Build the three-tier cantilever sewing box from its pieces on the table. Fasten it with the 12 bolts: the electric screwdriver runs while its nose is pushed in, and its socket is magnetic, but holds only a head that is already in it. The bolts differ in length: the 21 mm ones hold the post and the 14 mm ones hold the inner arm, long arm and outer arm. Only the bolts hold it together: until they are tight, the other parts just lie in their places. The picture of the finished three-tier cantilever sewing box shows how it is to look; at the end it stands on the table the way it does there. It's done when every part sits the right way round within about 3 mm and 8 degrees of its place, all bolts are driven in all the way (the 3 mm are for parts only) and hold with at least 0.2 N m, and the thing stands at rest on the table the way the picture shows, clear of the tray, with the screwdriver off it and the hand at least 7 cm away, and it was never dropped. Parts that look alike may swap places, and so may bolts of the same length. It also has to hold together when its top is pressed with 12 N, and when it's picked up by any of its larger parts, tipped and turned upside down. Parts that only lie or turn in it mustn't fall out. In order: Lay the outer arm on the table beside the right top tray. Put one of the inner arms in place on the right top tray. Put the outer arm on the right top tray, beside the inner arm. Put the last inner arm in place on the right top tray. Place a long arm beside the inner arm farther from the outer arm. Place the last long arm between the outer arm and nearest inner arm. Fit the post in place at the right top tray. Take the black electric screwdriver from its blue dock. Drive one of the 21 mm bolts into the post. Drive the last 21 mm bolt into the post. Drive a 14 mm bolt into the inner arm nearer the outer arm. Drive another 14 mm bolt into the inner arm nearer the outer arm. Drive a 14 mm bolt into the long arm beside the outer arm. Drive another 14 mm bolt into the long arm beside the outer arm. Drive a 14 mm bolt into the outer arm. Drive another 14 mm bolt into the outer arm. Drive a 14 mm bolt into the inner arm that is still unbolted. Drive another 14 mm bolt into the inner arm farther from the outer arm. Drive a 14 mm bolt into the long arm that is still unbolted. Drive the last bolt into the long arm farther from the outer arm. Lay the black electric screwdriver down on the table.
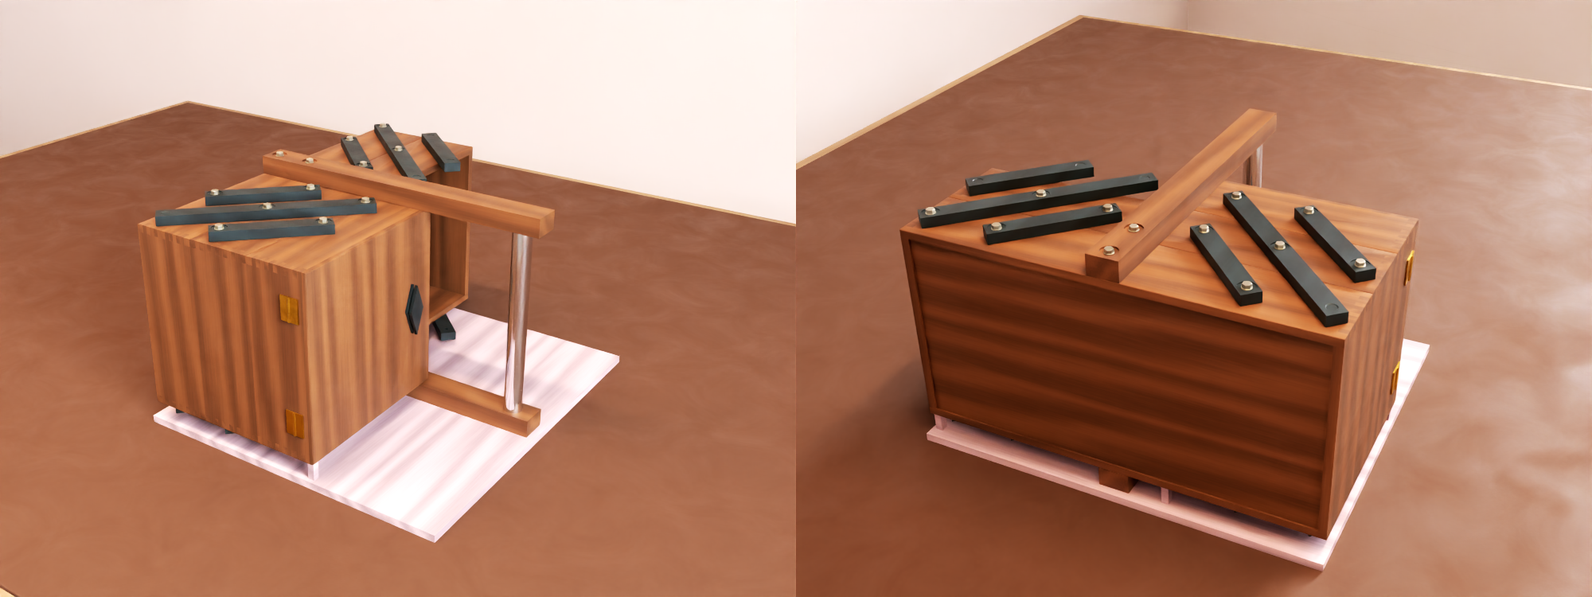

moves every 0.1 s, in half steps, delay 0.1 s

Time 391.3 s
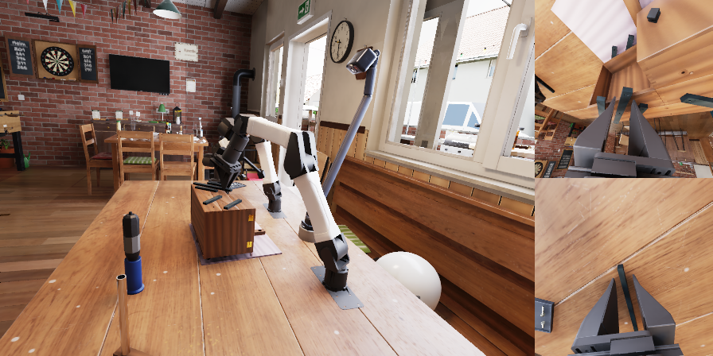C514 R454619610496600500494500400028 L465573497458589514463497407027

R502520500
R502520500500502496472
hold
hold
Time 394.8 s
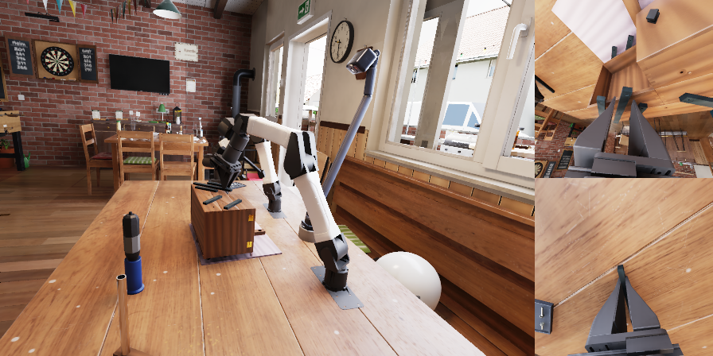C514 R455618609497600500494500400006 L466571497458589515462497407027

R470388457490478519500 L497478512504506498500
R463386428483464526500 L488482517508508501500
R460390398479452532500 L491492513
R462394378476444536500 L495502508
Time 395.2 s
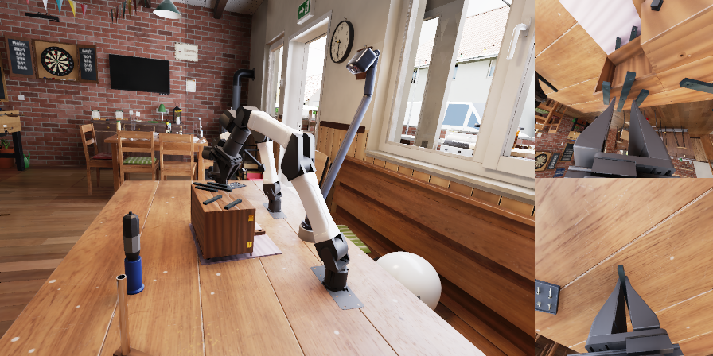C514 R451605605490599497502498400006 L465565498455587518462500408027

R467396368474442538500
R473396367476440540500 L500512502498504496500
R475396371476440542500
R478396375476438544500 L500514502
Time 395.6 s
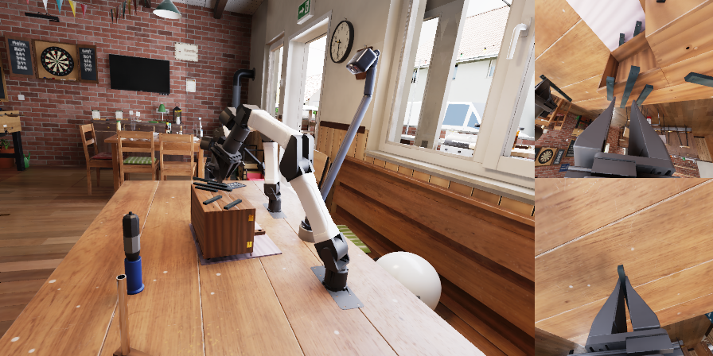C514 R446593588477596484527490404006 L464564499455587520460501408027

R482392378477438546500 L499512506500506496500
R484390378477438550500 L490498517508510501500
R482386378478436554500 L470462541528520517500
R480384379480436558500 L448420559547532533500
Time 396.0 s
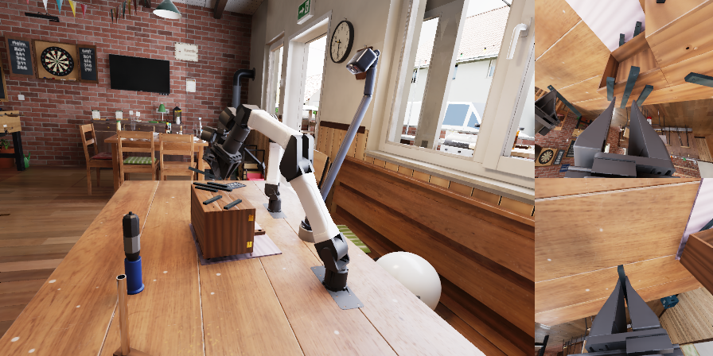C514 R443581572466588468553490416006 L464564499455587521459502409027

R484382382480436560500 L437386566562542544500
R489382384480436560500 L442358555567552551500
R493380385480434560500 L462328536571562557500
R500376383478434562500 L486314521570570561500
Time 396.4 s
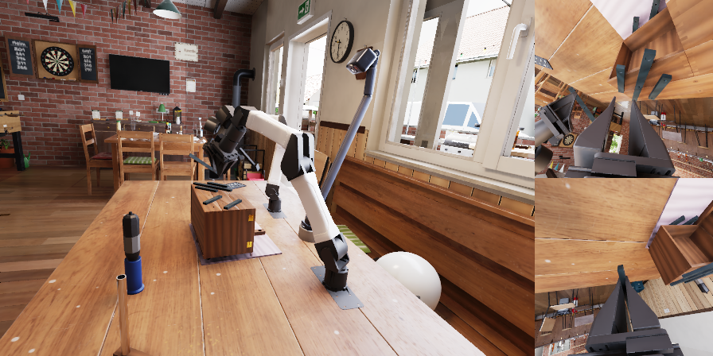C514 R443568557459577451575497434006 L457558506451575544447514417027

R504372384478432562500 L514322503564578565500
R510372384478432564500 L533338493556582566500
R515372389478434564500 L545354488549582571500
R521372390478434564500 L548362485542580579500
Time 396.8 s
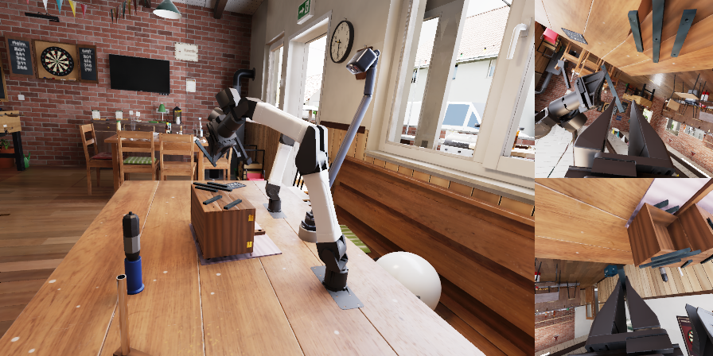C514 R444555542460563433590511457006 L457538504453548574423519439027

R531372393475434566500 L548368483538574586500
R536370397475434566500 L549372477533568592500
R544368400473434568500 L553374471530562598500
R552366405473434568500 L560378466526556601500
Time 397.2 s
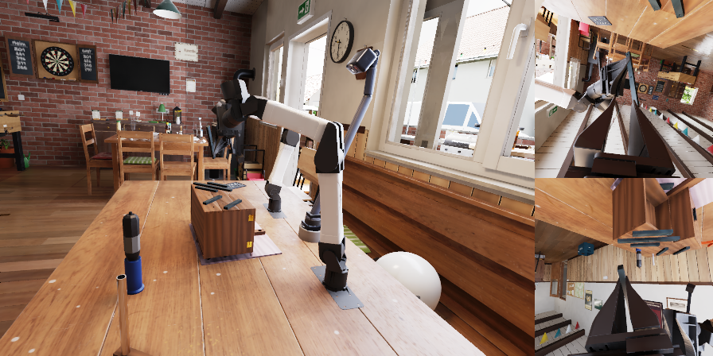C514 R448542529468548418594529481006 L461525499466522591406500465027

R558366407473436568500 L568384461522548603500
R561372414473438566500 L572394461516542600500
R560382424474444560500 L567408473511532588500
R554394439477452554500 L553428489505524569500
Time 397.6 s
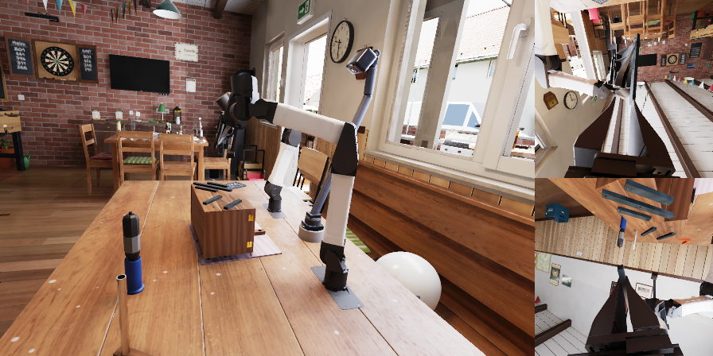C514 R455529516483533407587550502006 L468512494478503598408466481027

R545410454479462546500 L523456510502512542500
R540424466482470538500 L497484526498502520500
R533436473485476533500 L487498533497500508500
R528446481 L486498535
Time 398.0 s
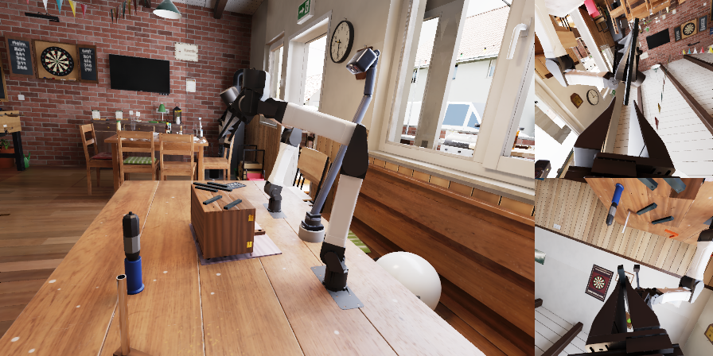C514 R460521510494525403577562511006 L473506494485498599415449486027

R523452486490486521500
L489500513
R517462496492492517500
R515466495
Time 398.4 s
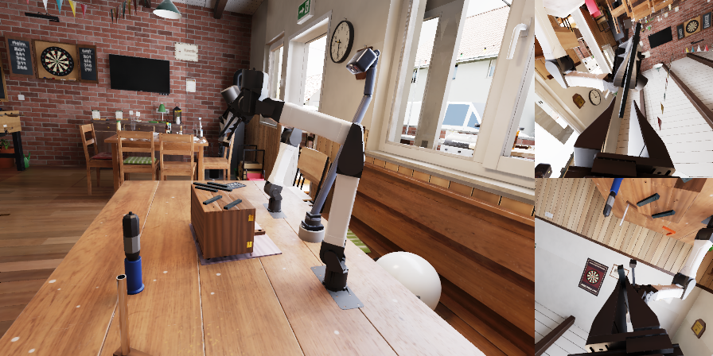C514 R462519508497522403574566513006 L472506497486498599416448487027

hold
hold
hold
hold
R512470497
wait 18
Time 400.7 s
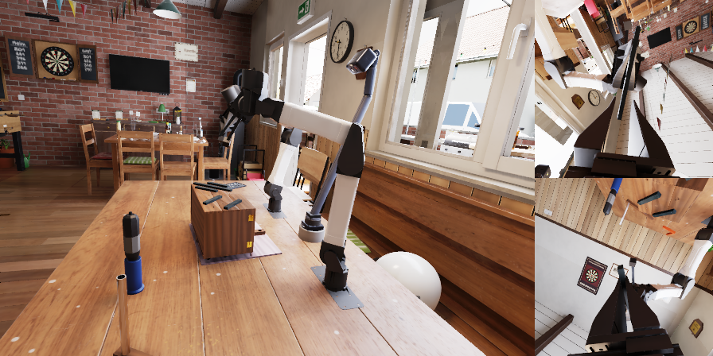C514 R462518508497522403574567513006 L472506497485498599416448486027

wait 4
L489502511502496498500
L480508522505490494500
L475510532507488493500
L476508542511486491500
L474512544
L474514542509488491500
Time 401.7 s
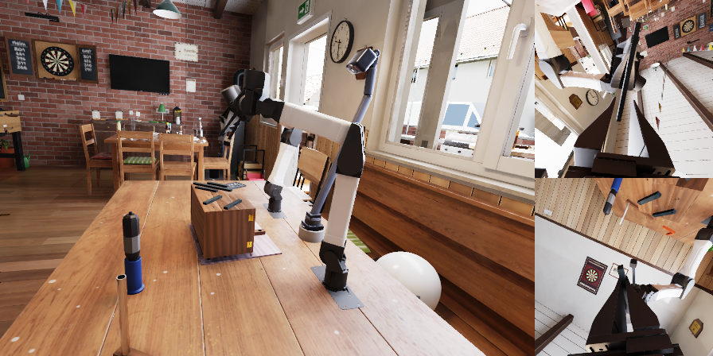C514 R462518508497522403573567513006 L471505501482495598416449483027

L476512536
L481512530507492495500
L484512522
L486514519502496496500
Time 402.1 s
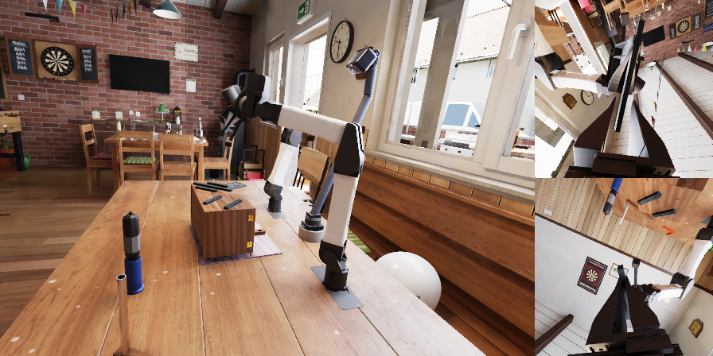C514 R462518508497522403573567513006 L470505505480493598415451479027

hold
hold
hold
hold
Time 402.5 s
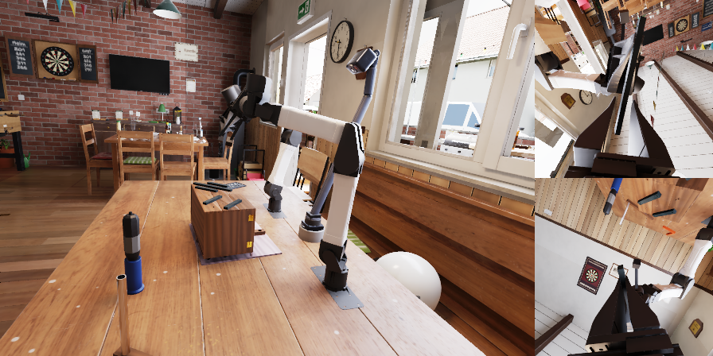C514 R462518508497522403573567513006 L470505506479492597416451478027

hold
hold
L489516509500498496473
hold
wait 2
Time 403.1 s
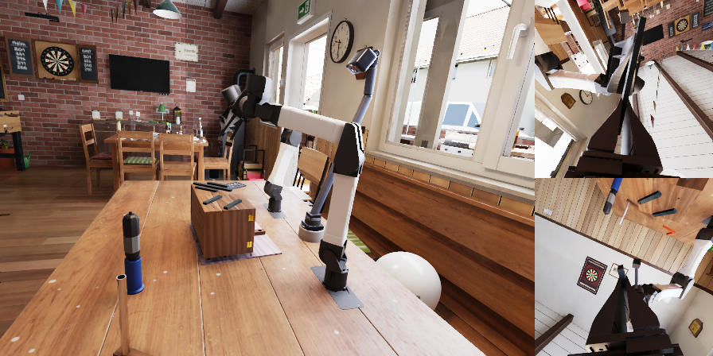C514 R462518508497522402573567513006 L470505506480492598416451478007

hold
hold
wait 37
R510474497495496512519
hold
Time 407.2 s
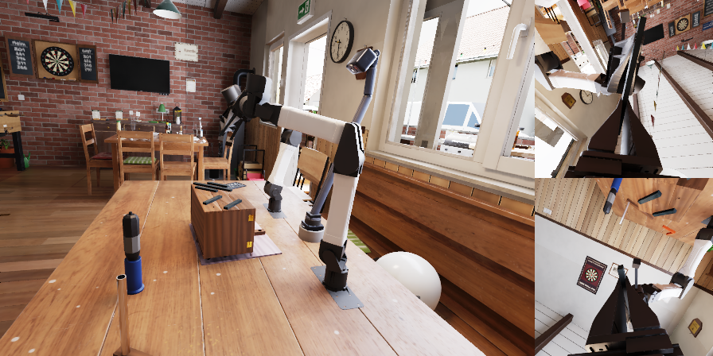C514 R462518508497522402573567513006 L470505506480492598416451478007

hold
hold
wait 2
R510474499
R511482509497494508500
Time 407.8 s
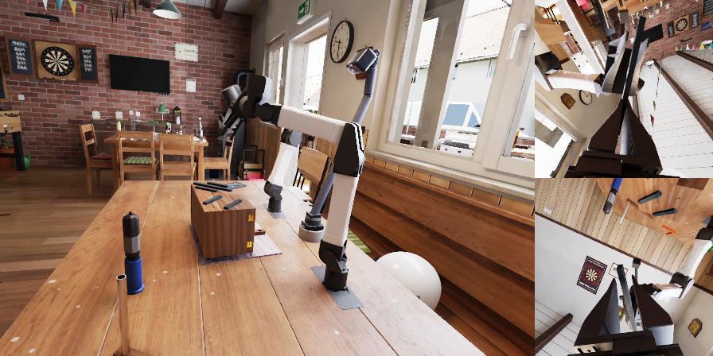C514 R462518508497522402573567513025 L470505506479492597416451478006

R512490521498492504500
R513490533498492502500
R514488542498494500500
R510488541500496498500
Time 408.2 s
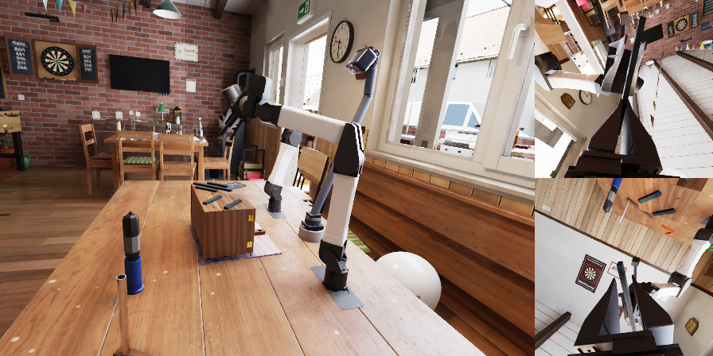C514 R462517512497521402572568513025 L470505506479492597416451478006

R508488537
R507490527500496496500
R506496517500498496500 L489516507501498494500
R509500509501498494500 L489504493505494486500
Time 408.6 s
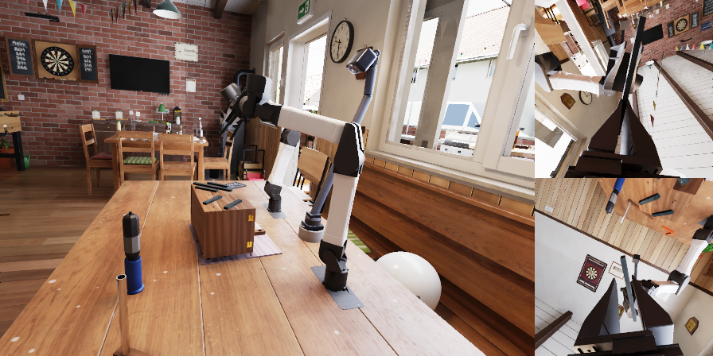C514 R461516517497522403572568513025 L470505506479492597416451478006

R510502505501500494500 L488492477513486475500
R499508508507508487500 L474494461520476458500
R485516511514518477500 L459502448526468440500
R468516497519532470500 L446508434531460429500
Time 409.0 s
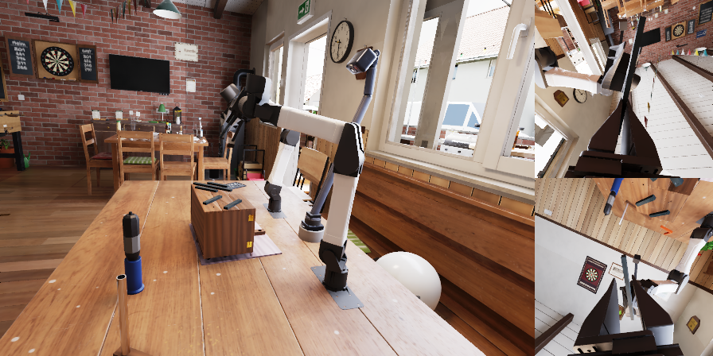C514 R462516517496524403575565513025 L468506504473491596411464471006

R452514479522544464500 L437512425536456423500
R448510461516554459500 L429526427540456420500
R445500448510560461500 L423542430545454416500
R440498442500566462500 L421548430549454416500
